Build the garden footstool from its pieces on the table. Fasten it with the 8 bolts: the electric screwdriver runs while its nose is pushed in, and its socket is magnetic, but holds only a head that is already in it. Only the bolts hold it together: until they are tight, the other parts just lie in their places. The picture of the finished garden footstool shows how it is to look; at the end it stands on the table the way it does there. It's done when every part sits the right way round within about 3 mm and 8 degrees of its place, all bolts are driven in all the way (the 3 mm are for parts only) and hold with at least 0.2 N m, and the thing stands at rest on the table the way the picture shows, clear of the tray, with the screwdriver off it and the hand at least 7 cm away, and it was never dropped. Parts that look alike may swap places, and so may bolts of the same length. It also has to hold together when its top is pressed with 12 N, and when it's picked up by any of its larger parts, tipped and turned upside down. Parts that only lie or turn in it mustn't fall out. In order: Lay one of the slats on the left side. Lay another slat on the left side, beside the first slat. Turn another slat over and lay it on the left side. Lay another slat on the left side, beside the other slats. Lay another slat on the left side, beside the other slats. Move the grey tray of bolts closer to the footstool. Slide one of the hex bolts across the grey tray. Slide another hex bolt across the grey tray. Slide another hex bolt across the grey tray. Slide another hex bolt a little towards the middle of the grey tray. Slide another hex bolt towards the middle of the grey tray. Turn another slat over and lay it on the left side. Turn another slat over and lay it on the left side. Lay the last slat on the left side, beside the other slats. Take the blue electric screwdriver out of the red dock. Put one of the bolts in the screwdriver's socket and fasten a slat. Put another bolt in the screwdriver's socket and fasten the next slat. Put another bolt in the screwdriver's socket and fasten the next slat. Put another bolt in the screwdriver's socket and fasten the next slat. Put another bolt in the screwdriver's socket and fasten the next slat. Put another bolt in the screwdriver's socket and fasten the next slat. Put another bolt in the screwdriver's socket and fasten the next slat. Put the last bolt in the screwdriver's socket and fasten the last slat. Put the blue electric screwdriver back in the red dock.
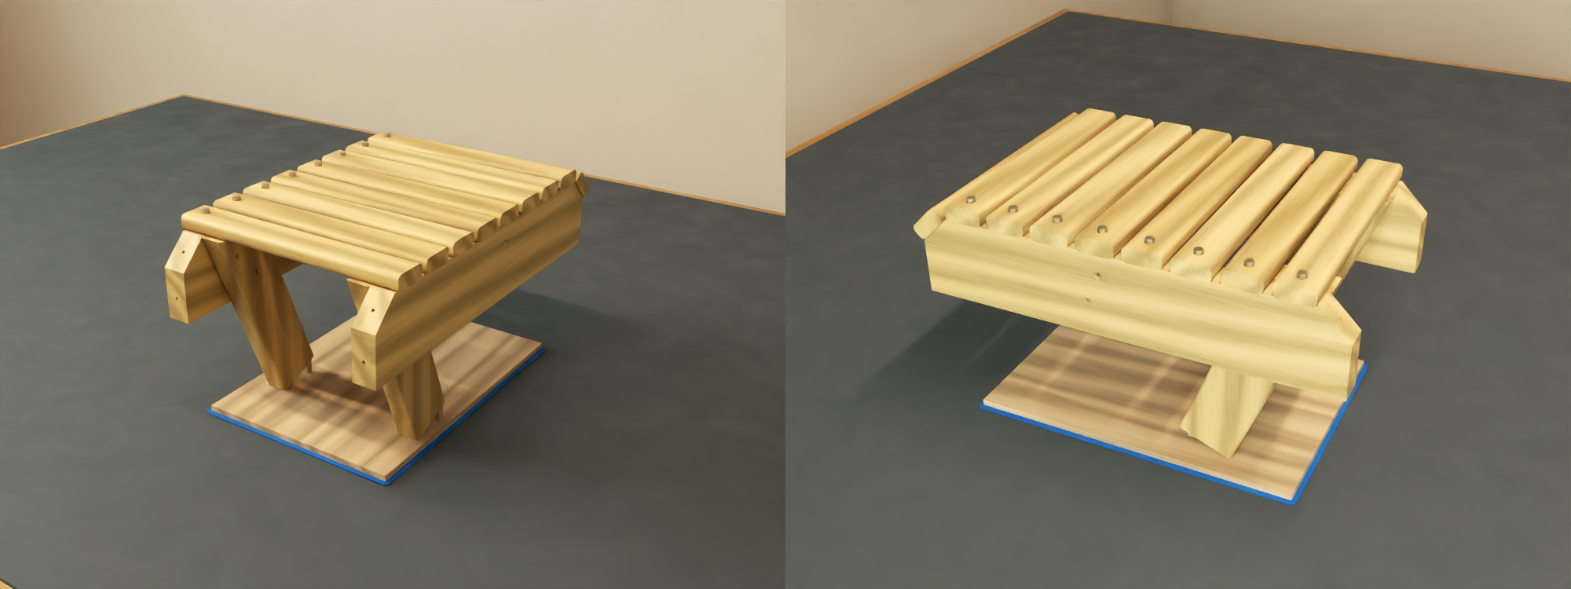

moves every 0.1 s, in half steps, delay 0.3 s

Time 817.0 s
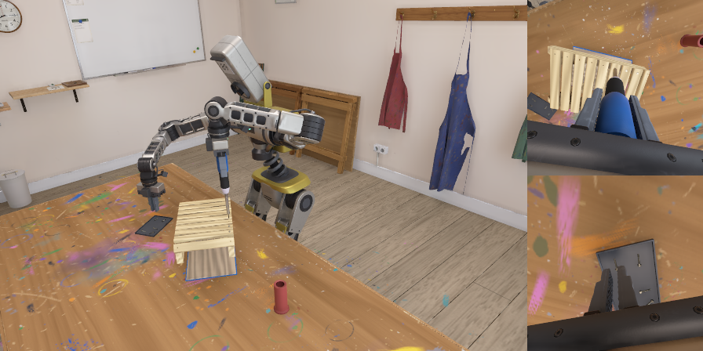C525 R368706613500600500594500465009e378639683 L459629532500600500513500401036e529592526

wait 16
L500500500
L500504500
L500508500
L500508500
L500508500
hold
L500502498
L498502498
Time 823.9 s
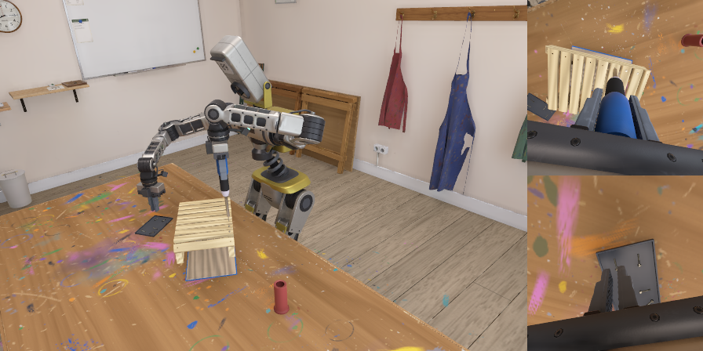C525 R368706613500600500594500465009e378639683 L459632531500600500513500401036e529593525

L500506502
L500508502
hold
hold
hold
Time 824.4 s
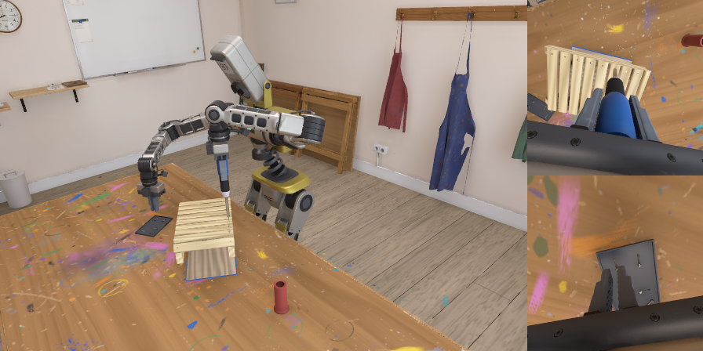C525 R368706613500600500594500465009e378639683 L459632531500600499513499401036e529593525

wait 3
L500502500
L500498500
L500492500
L500486500
L500482500
L498486502
hold
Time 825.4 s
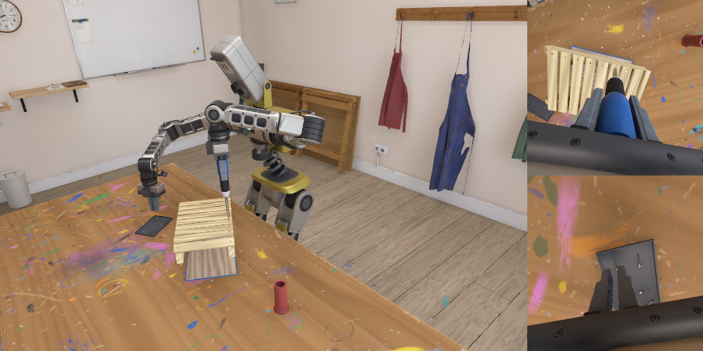C525 R368706613500600500594500465009e378639683 L459632531500600500513500401036e529593525

L500496500
hold
hold
hold
hold
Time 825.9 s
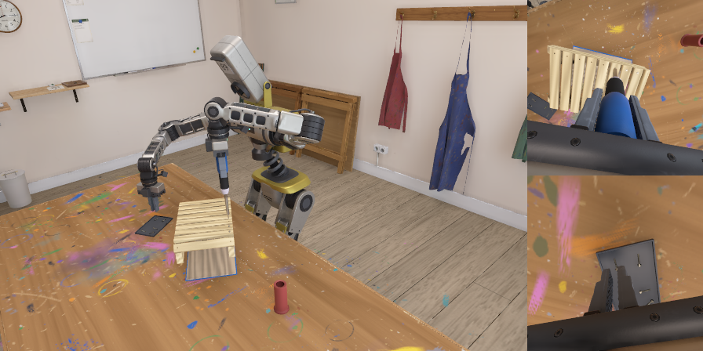C525 R368706613500600500594500465009e378639683 L459630531500600500513500401036e528592526

hold
hold
hold
hold
hold
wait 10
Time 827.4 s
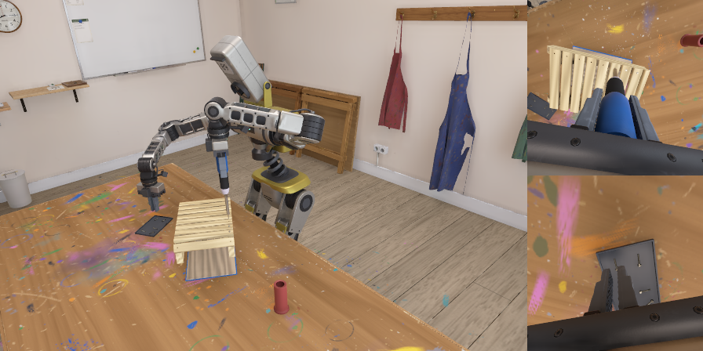C525 R368706613500600500594500465009e378639683 L459630531500600500513500401036e529592526

hold
L500502500
L500504500
L500508500
L500508500
L500506500
L500502502
L500502502
L500504500
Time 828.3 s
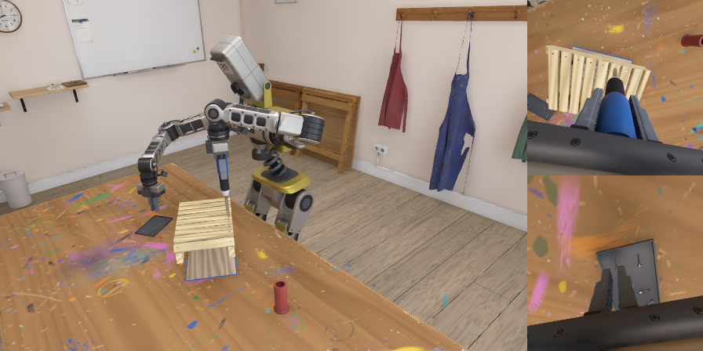C525 R368706613500600500594500465009e378639683 L459631531500600500513500401036e529593525

L500504500
L500504500
hold
L500500500
hold
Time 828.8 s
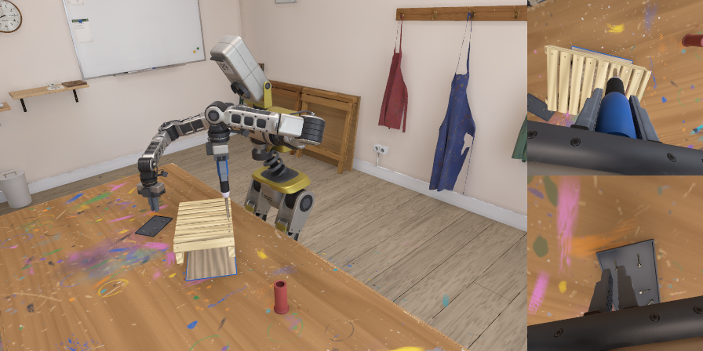C525 R368706613500600500594500465009e378639683 L459633531500600500513500401036e529594525

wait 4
L500500502
L500504502
L500506500
hold
L500502500
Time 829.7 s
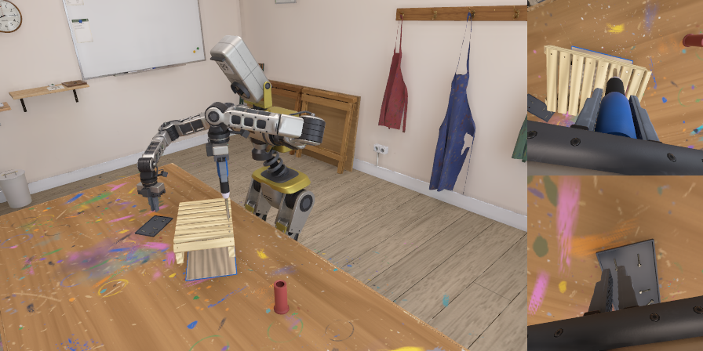C525 R368706613500600500594500465009e378639683 L459634531500600500513500401036e529594525

L500504502
L500504500
L500504500
L500506500
L500508500
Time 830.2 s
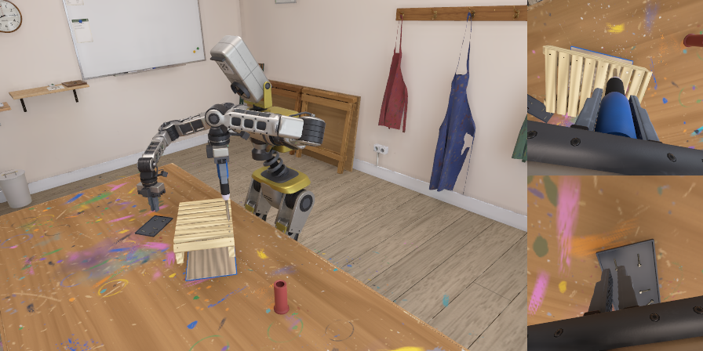C525 R368706613500600500594500465009e378639683 L459635531500600500513500401036e529595525

hold
hold
L500508500
hold
hold
